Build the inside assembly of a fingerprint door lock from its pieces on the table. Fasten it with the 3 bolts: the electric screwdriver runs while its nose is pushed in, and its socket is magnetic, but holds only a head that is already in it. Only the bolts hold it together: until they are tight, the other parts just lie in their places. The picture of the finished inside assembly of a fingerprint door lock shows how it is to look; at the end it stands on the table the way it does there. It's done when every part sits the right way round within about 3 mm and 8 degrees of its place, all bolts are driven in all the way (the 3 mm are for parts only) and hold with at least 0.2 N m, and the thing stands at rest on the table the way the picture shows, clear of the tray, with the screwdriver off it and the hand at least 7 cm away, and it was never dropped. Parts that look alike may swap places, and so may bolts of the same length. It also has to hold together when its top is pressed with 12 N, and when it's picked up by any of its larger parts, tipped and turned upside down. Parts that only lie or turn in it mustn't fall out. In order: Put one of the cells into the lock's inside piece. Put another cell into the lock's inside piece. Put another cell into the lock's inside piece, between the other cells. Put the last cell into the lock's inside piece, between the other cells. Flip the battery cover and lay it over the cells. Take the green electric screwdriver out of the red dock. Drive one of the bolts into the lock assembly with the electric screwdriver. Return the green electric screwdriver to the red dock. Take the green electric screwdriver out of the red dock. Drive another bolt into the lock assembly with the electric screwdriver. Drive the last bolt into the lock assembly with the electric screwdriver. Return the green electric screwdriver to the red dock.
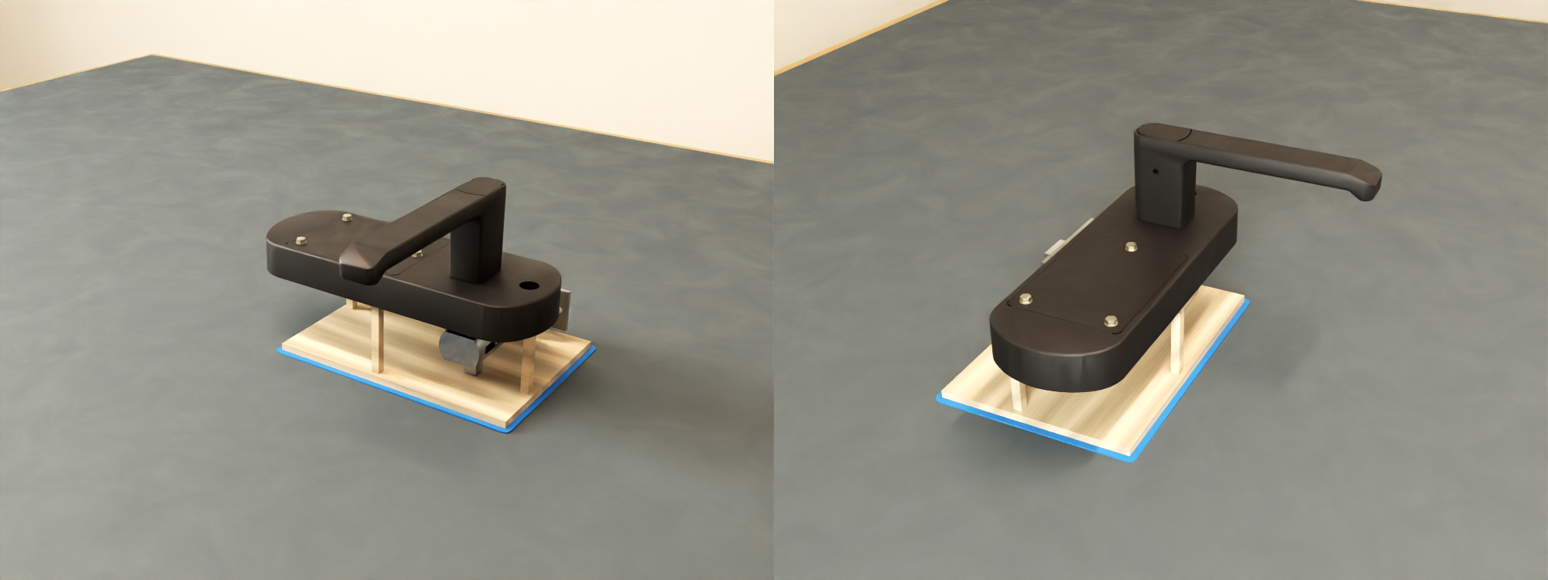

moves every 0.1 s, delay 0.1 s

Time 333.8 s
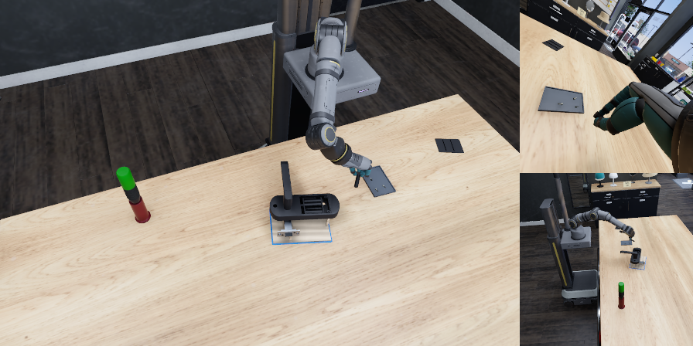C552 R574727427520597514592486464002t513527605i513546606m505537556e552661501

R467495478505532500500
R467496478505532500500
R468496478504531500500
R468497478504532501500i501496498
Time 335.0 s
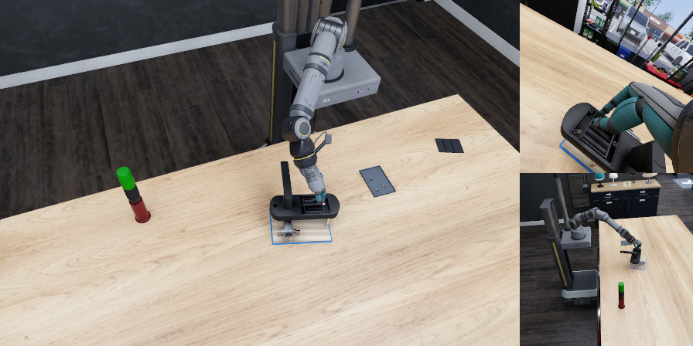C552 R544728408530595502512498401002t513527605i514546606m505537556e551659502

R499508499500502500500i500497498
Ri500497498
Ri500497498
Ri501497498
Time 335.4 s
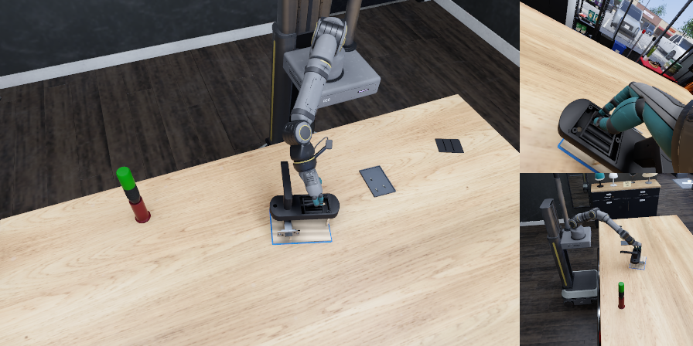C552 R544732408529596501507499400002t513527605i514546606m505537556e551660502

Ri501497498
Ri501497498
Ri500497498
Ri500497498
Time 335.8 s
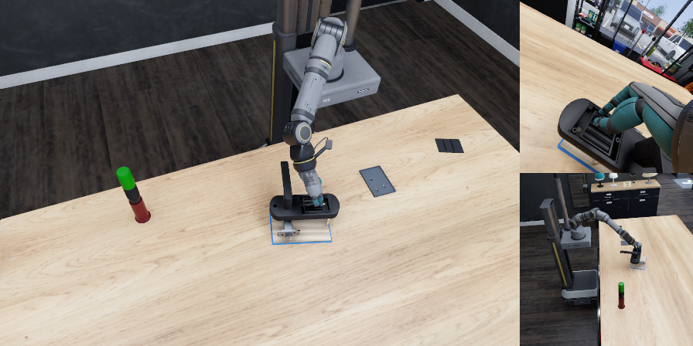C552 R544732408529596501507499400002t513527605i514546606m505537556e551660502

Ri500497498
Ri501497498
Ri501497498
Ri501497498
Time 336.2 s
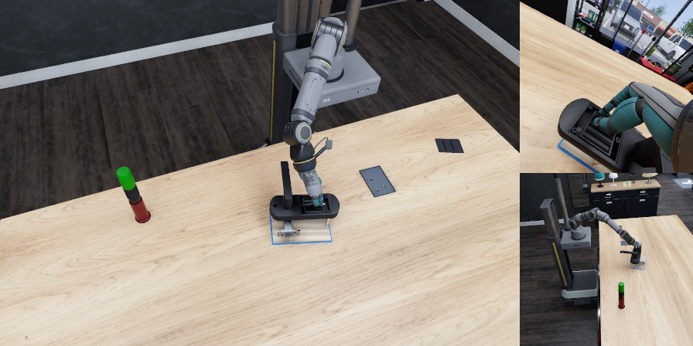C552 R544732408529596501507499400002t513527605i514546606m505537556e551660502

Ri500497498
Ri500497498
Ri500497498
Ri501497498
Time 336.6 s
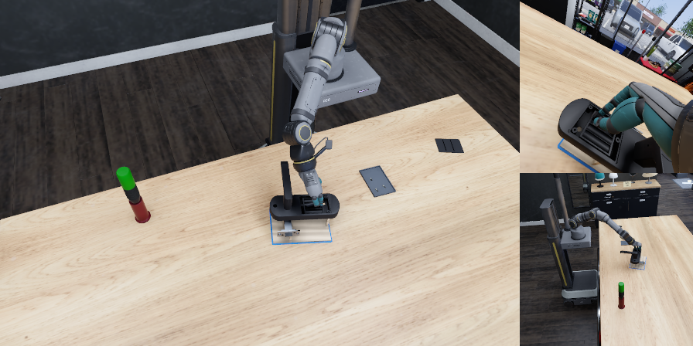C552 R544732408529596501507499400002t513527605i513546606m505537556e551660502

Ri501497498
Ri501497498
Ri500497498
Ri500497498
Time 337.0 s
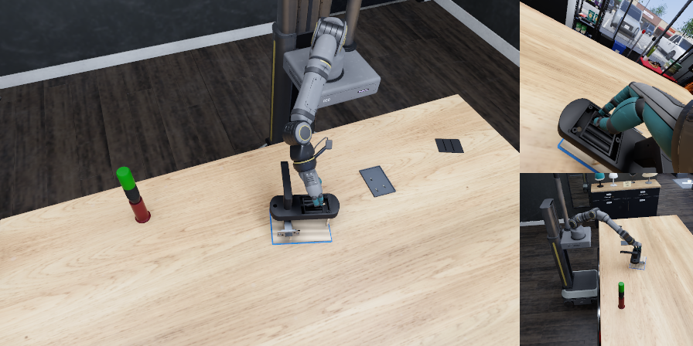C552 R544732408529596501507499400002t513527605i514546606m505537556e551660502

Ri500497498
Rt502508498i501497498
Ri501497498
Ri500497498
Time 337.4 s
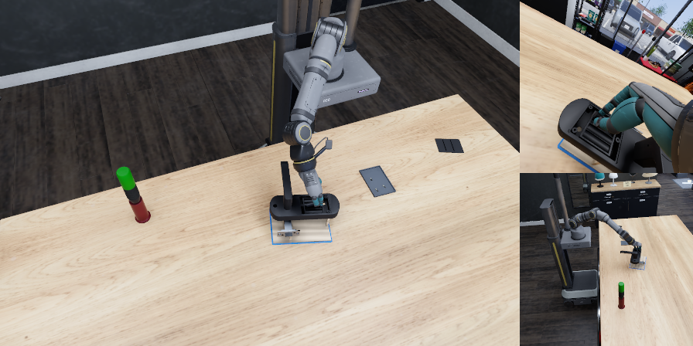C552 R544732408529596501507499400002t513527605i514546606m505537556e551660502

hold
Ri500497498
Rt500509498
hold
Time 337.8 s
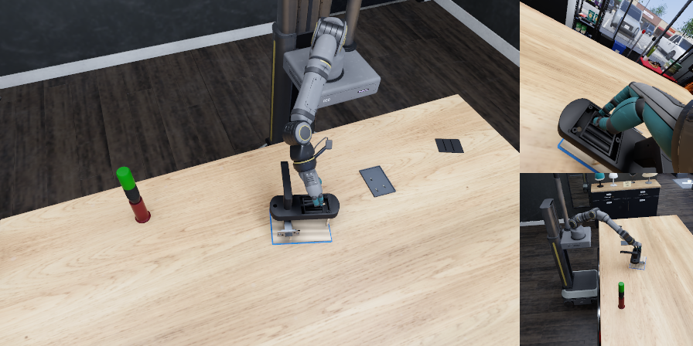C552 R544732408529596501507499400002t514527605i513546606m505537556e551660502

hold
Ri501497498
Ri501497498
Ri501497498
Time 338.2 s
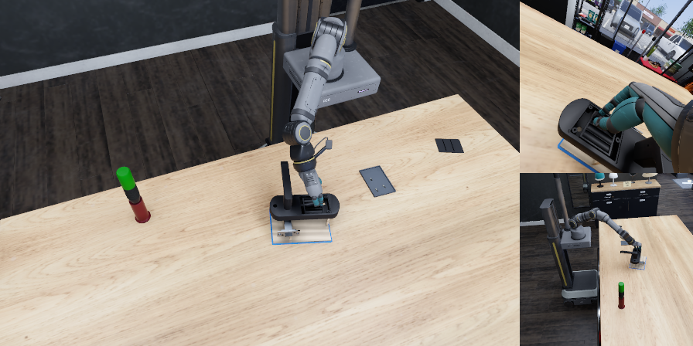C552 R544732408529596501507499400002t514527605i514546606m505537556e551660502

Ri501497498
Ri500497498
Ri500496498
Ri500496498
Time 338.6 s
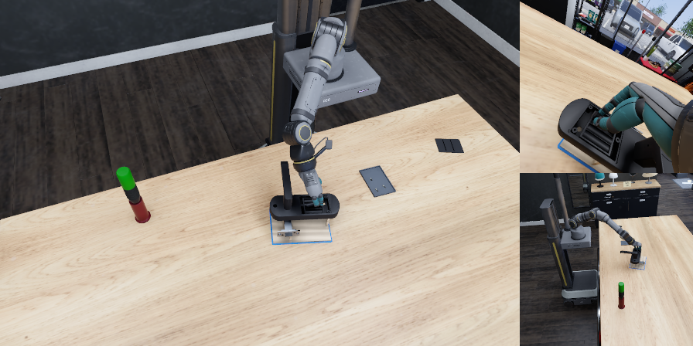C552 R544732408529596501507499400002t514527605i514546606m505537556e551660502

Ri501497498
Ri501497498
Ri501497498
Ri500497498
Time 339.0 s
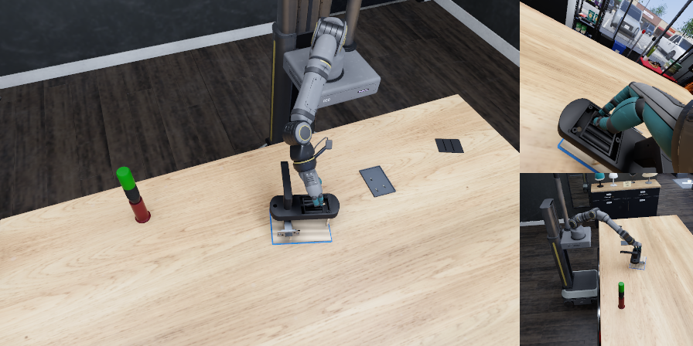C552 R544732408529596501507499400002t514527605i514546606m505537556e551660502

Ri500497498
Ri500497498
Ri501497498
Ri501497498
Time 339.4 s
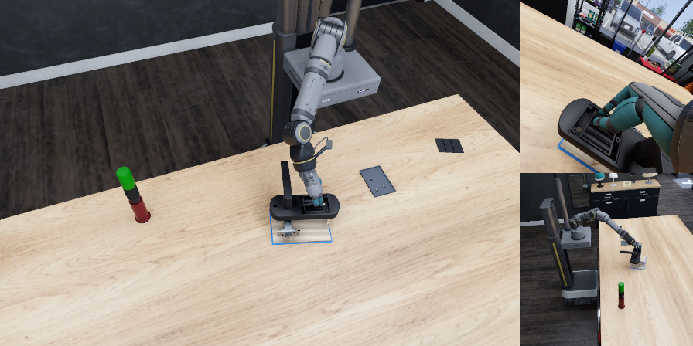C552 R544732408529596501507499400002t514527605i513546606m505537556e551660502

Ri501497498
Ri500497498
Ri500497498
Ri500497498
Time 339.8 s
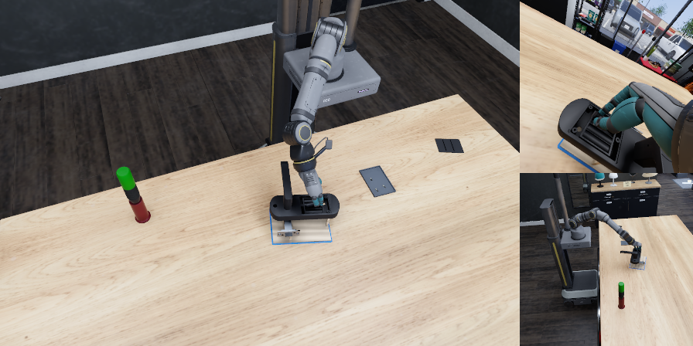C552 R544732408529596501507499400002t514527605i514546606m505537556e551660502

Ri501497498
Ri501497498
R500501500i500497498
R501503500500501501500i500497498
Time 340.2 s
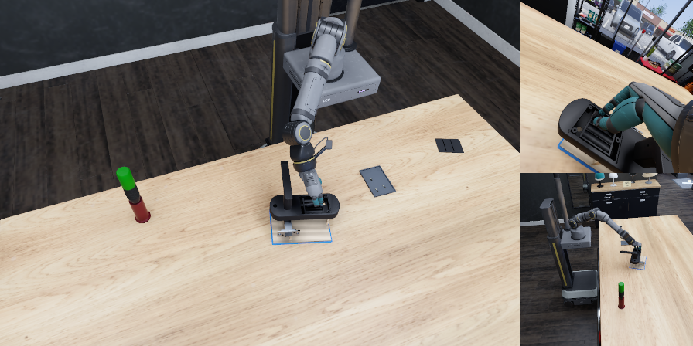C552 R544732408529596501507499400002t514527605i514546606m505537556e551660502

R501507499i500497498
R501509499501502502500
R500510499
R500508499501501502500
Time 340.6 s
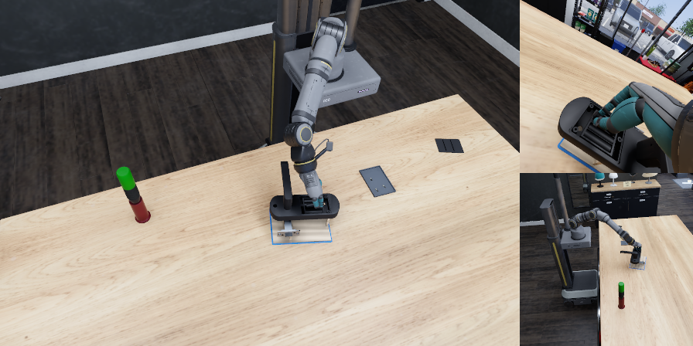C552 R544734408528596501506499400002t513527605i513546606m505537556e552661501

R499506500i501497498
R497504500i501497498
Ri501497498
R497502500i501497498
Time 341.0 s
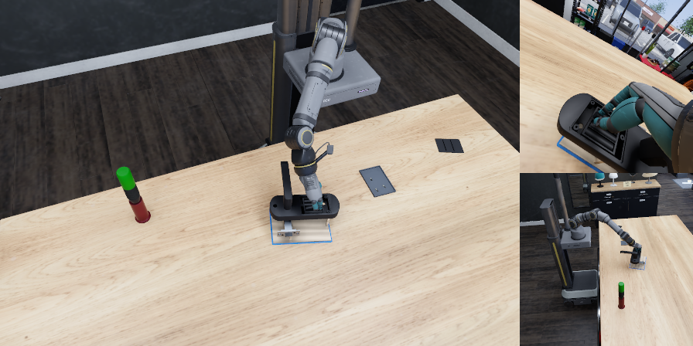C552 R543736407527596501505500400002t513527605i514546606m505537556e552662501

Ri500497498
Ri500496498
Ri500496498
Ri500497498
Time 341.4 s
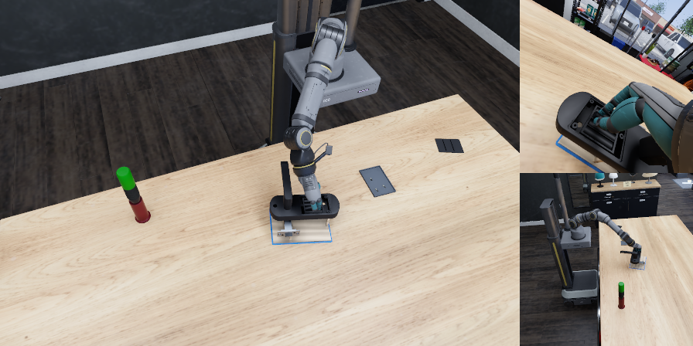C552 R543737407527596501505500400002t513527605i514546606m505537556e551662501

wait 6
Rt500505499i500498500
R499500500t500501500i500499500
Rt500499500i500501500
Rt500498500i500501500
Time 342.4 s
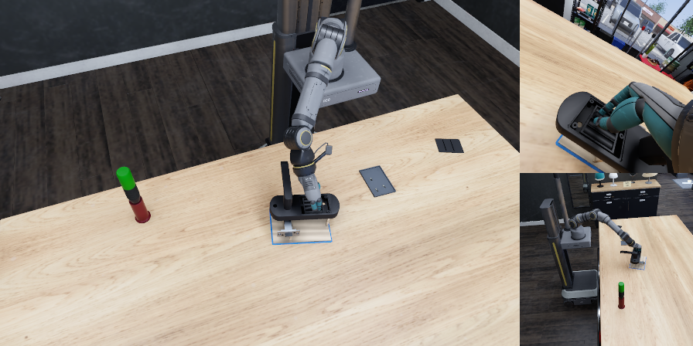C552 R543737407527596501505500400003t514527605i513547607m505537556e551662501

Rt500497500i500502500
Ri499503501
Rt499494499i498512500m500500502
Ri499511498m500499504
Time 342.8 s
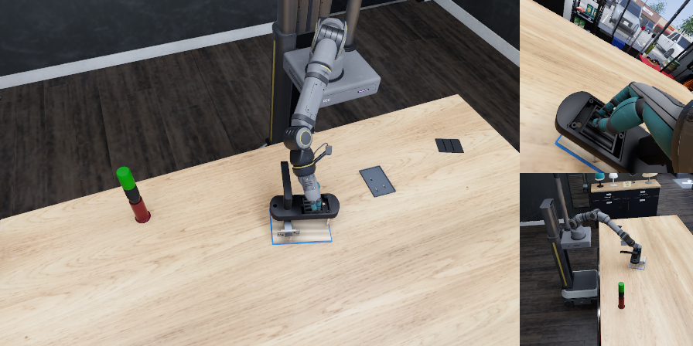C552 R542736407527596501505500400006t514524605i513548607m505537556e551662501

Rt499499500i499510497m500500502
Rt500503500i500504498m500500502
Rt499503500i500501500m500500504
Rt500504500i500499501
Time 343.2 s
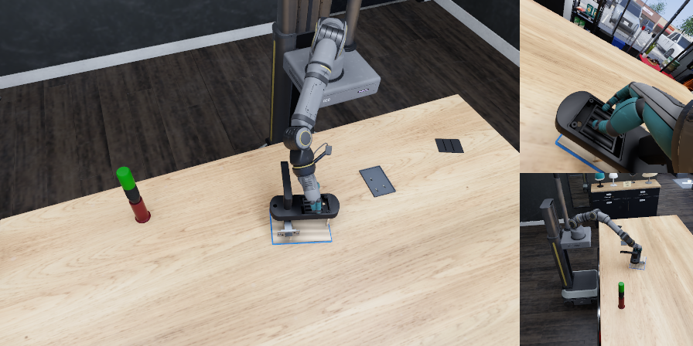C552 R542737407527596501505500400012t513523605i513557604m505537559e551662501

R500499500
Ri500497501
R501499500i500496500
Rt500509497i501491498m500500499
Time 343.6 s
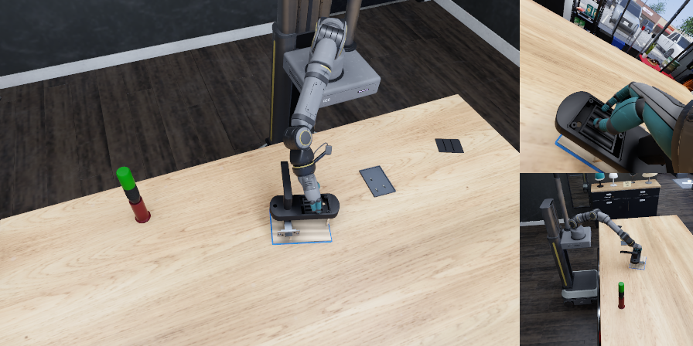C552 R542736407527596501505500400008t513526605i513556605m505537562e551662501

Rt499500500i500498500m500500501
Rt500498500m500500501
hold
hold
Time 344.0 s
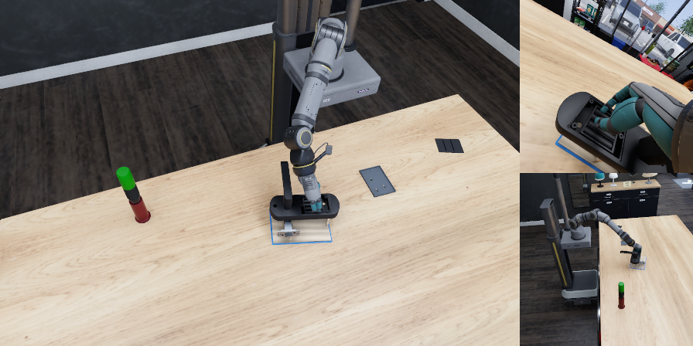C552 R543736407527596501505500400005t513527604i513553605m505536563e552662501

Rm500500499
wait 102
R500498500
R499496500
R499491500
R500485500
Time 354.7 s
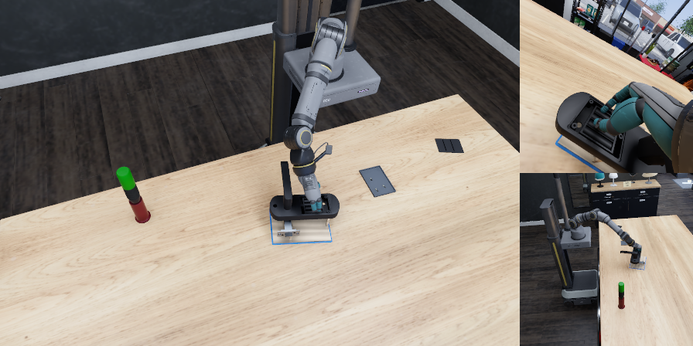C552 R543736407527596501505500400007t513525604i513553605m505537562e552662501

R500480500
R501478500
R500480500
R500484500
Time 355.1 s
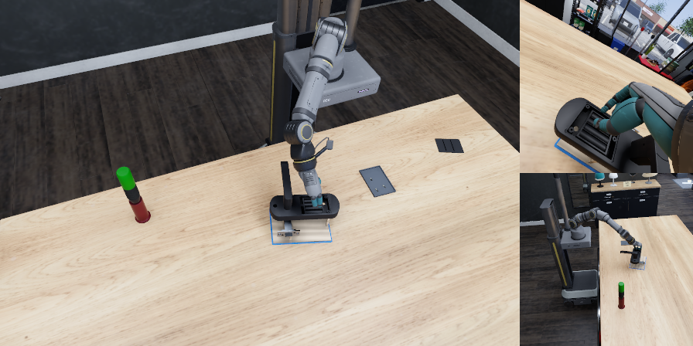C552 R542730407527596501505500400007t513525604i513553605m505537562e552659502

R500490499
R500495500
hold
hold
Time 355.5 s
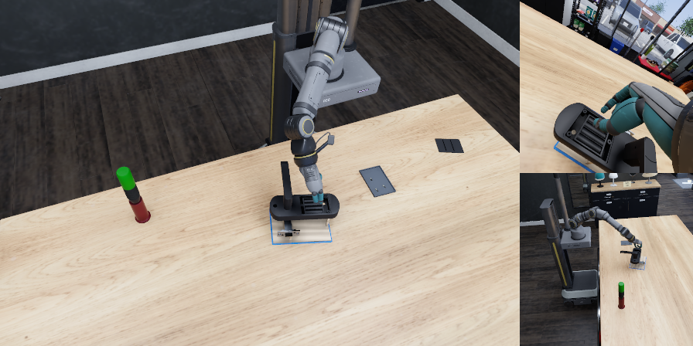C552 R543726407527596501505500400007t513525604i513553605m505537562e553658502

R500500500
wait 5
Ri500501500
Rt499495501i499507501
Rt499483503i499520502
Rt500474501i499527500
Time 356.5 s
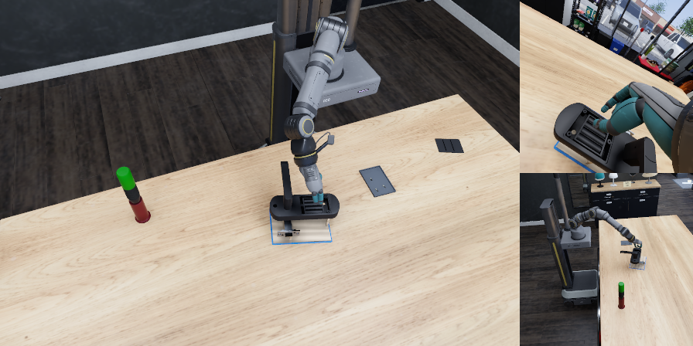C552 R543726407527596501505500400011t513523605i512557606m505537562e553658503

Rt500470498i500526498
Ri501518496
hold
Ri501504499
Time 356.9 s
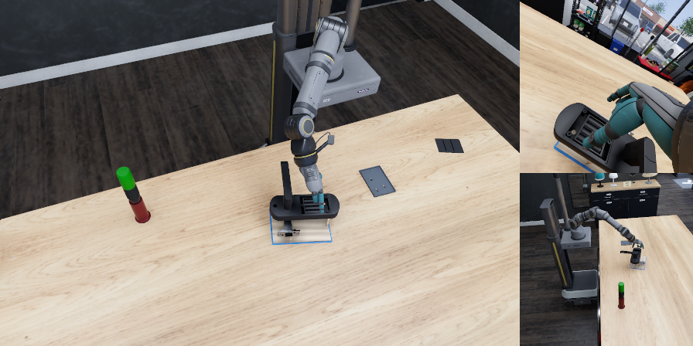C552 R543726407527596501505500400056t512493604i512586604m505537562e553658503

hold
hold
Rt501499500
hold
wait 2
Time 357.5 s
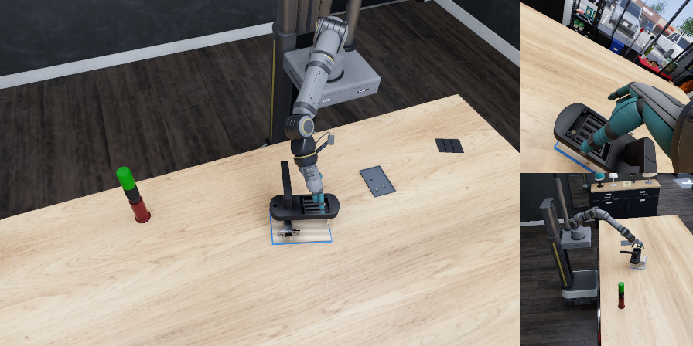C552 R543726407527596501505500400061t513489603i513589604m505537562e553658503

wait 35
R502500501t500504501i500497501
R506500503t500508501i500492500e506497501
R513500508502499499500t500511497i500489496
R524500515503496499500t500512491i500488490
R535500522504494498500t500512487i500488487
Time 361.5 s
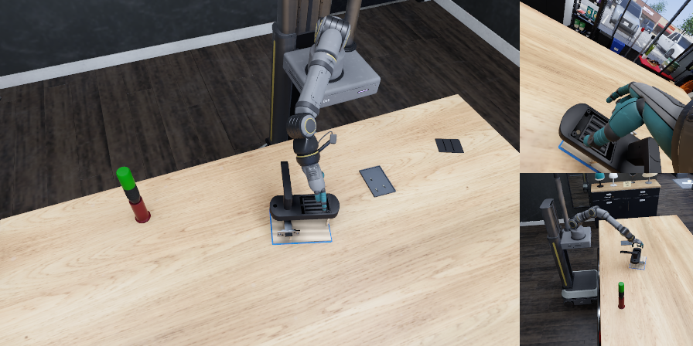C552 R545726409527596502505501400045t513499603i513578603m505537562e554657503

R545501527504491498500t500510489i500490491
R551501530504490498500t500511494i501490496
R555502531503488499500t500510497i501491499
R556502532502486500500t501510499i502488500
